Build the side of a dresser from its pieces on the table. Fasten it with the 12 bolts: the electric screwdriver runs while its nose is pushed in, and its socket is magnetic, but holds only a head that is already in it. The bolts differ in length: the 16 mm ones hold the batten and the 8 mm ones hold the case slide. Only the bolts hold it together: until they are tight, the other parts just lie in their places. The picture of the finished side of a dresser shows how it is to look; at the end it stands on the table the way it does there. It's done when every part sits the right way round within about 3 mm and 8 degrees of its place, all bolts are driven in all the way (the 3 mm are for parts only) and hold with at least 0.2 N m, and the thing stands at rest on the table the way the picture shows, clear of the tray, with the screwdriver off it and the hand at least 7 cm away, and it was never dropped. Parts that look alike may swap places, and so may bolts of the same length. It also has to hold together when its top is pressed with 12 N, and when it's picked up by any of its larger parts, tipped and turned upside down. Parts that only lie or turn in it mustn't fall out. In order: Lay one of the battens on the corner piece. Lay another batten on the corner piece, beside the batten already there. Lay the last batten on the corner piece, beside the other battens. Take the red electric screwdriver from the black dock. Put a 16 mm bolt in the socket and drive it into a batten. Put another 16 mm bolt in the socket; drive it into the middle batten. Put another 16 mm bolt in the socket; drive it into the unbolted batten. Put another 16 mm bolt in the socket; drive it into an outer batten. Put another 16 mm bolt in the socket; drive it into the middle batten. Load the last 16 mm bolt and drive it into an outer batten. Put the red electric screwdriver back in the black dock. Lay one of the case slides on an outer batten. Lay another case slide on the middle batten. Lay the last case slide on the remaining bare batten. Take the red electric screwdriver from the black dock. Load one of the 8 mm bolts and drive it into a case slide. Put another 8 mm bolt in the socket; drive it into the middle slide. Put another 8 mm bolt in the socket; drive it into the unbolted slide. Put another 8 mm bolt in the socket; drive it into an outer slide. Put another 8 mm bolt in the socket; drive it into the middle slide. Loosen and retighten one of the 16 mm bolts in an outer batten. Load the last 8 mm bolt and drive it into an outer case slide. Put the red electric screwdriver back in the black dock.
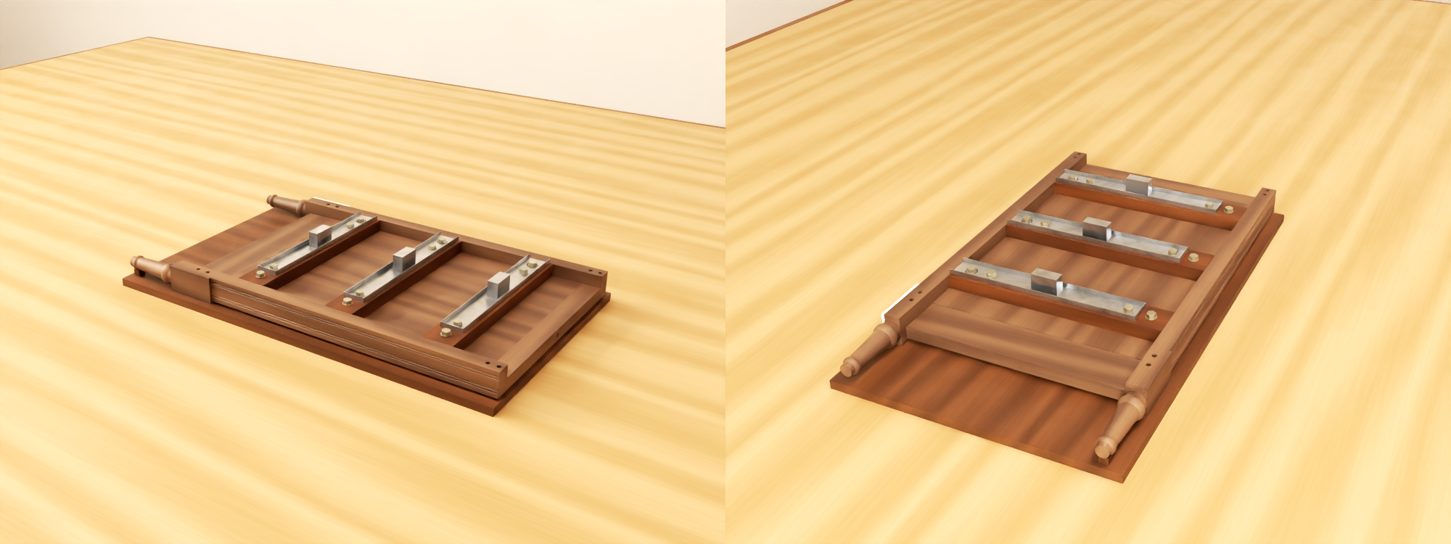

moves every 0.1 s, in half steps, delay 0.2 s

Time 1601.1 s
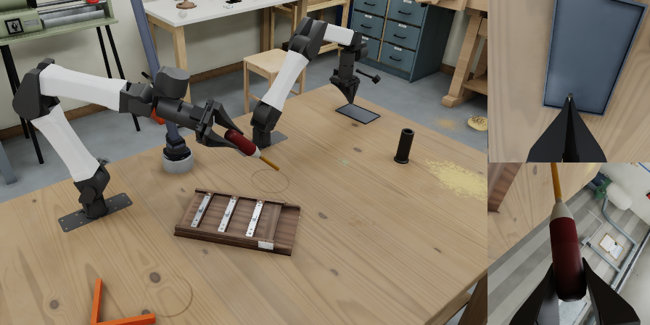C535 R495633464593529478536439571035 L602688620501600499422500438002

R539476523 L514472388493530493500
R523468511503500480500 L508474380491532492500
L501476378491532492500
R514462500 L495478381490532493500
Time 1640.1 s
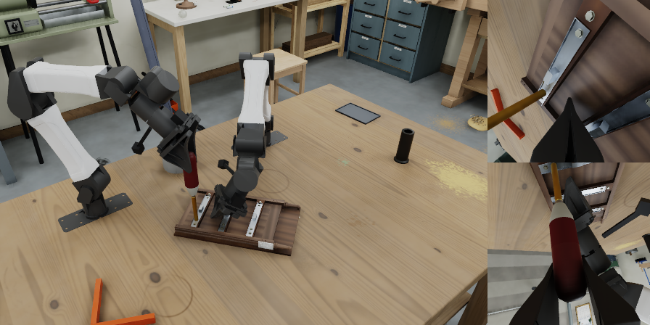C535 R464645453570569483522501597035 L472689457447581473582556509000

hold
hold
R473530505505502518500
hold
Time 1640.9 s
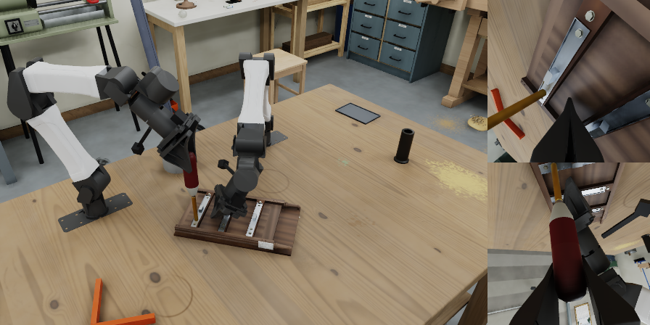C535 R464645453570569484521501598035 L472689457447581473582556509000

hold
hold
hold
hold
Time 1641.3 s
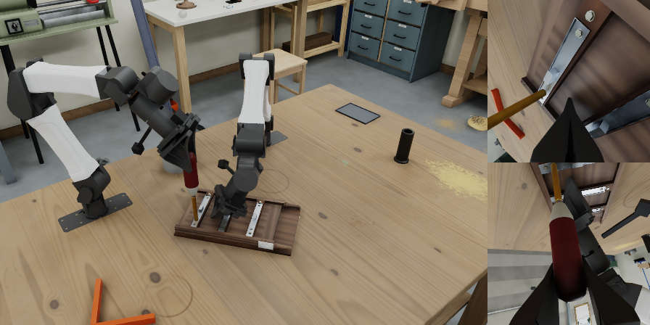C535 R464645453570569484521501598035 L472689457447581473582556509000

hold
hold
hold
hold
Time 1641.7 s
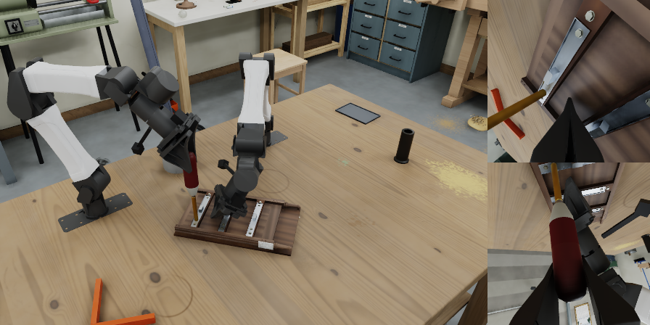C535 R464645453570569484521501598035 L472689457447581473582556509000

R479524505504502515500
R486516503503502511500
R496506499503502506500
R506494497500502500500
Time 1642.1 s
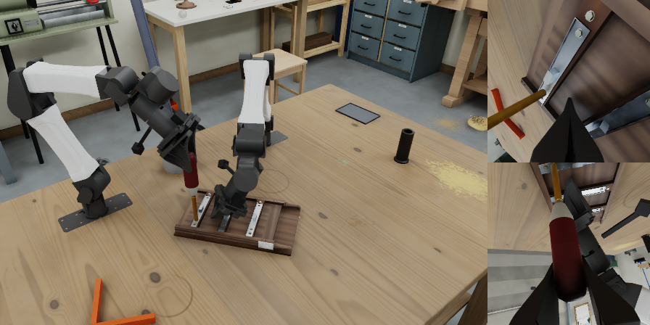C535 R464645453570569484521501598035 L472689457447581473582556509000

R513482498500502494500
R517474497498502493500
R517464497
R514452497498500490500
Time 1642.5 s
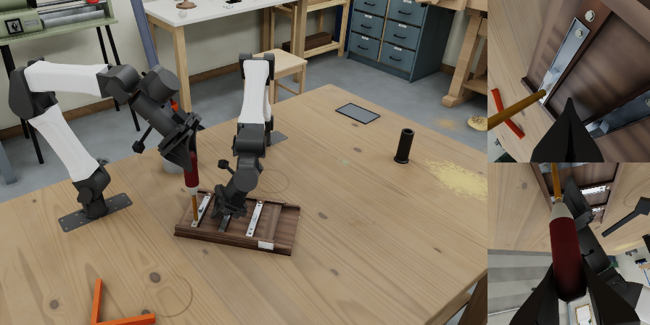C535 R465644453570570484522501598035 L472689457447581473582556509000

R513448496498500490500
R513454496
R513464496
hold
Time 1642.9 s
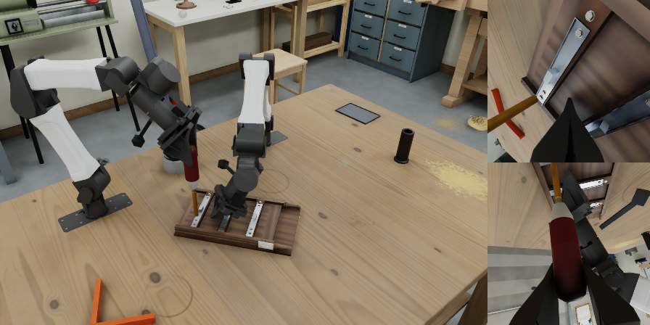C535 R465639453569570484522501598035 L472689457447581473582556509000

hold
hold
hold
hold
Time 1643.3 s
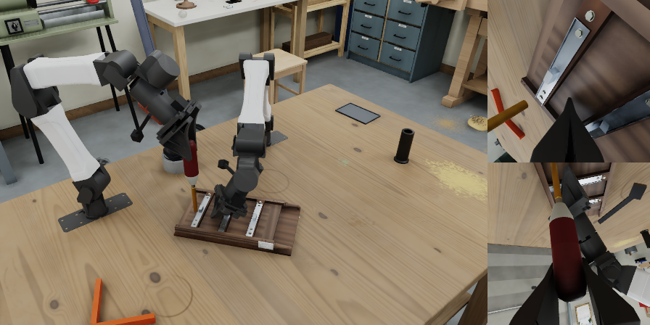C535 R465636453569570484522501598035 L472689457447581473582556509000

hold
hold
hold
hold
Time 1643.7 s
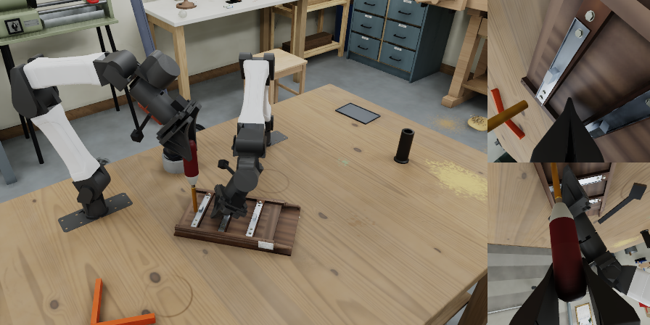C535 R465636453569570484522501598035 L472689457447581473582556509000

hold
hold
hold
hold
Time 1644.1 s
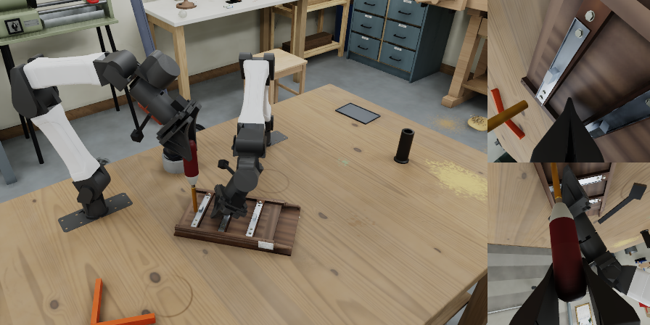C535 R465636453569570484522501598035 L472689457447581473582556509000

hold
hold
hold
hold
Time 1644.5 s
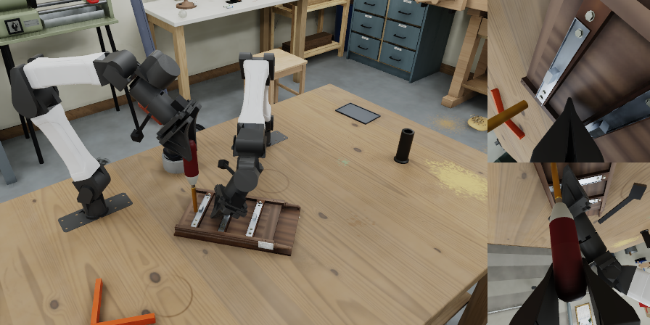C535 R465636453569570484522501598035 L472689457447581473582556509000

hold
hold
hold
hold
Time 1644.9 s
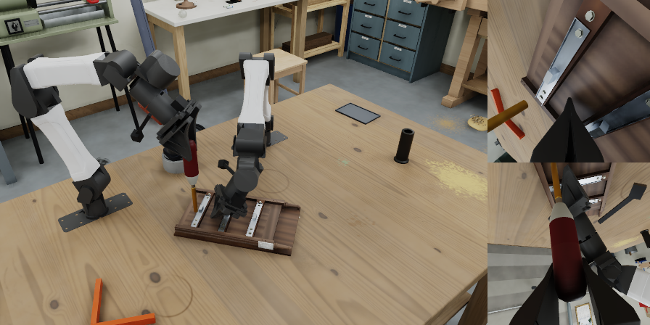C535 R465636453569570484522501598035 L472689457447581473582556509000

hold
hold
hold
hold
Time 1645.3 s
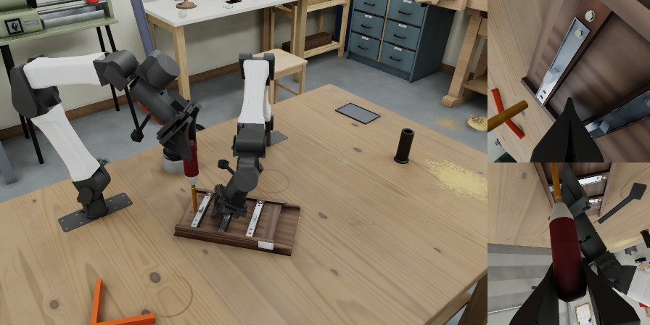C535 R465636453569570484522501598035 L472689457447581473582556509000

hold
hold
hold
hold
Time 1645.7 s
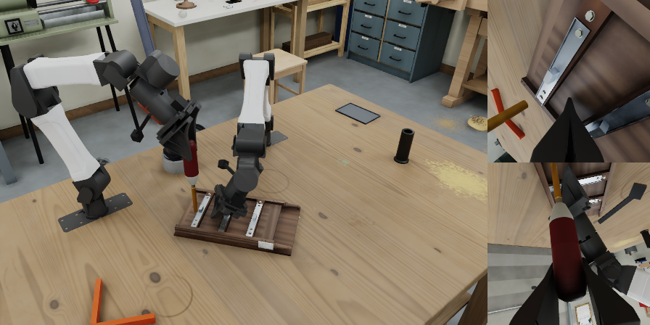C535 R465636453569570484522501598035 L472689457447581473582556509000

hold
hold
hold
hold
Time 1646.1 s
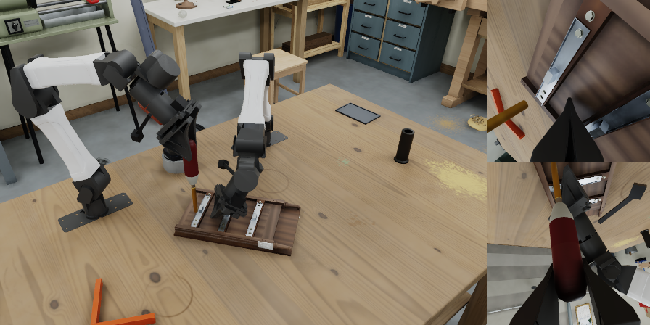C535 R465636453569570484522501598035 L472689457447581473582556509000

hold
hold
hold
hold
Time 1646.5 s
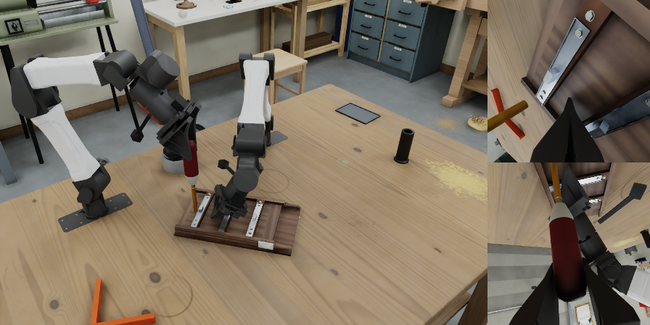C535 R465636453569570484522501598035 L472689457447581473582556509000

hold
hold
hold
hold
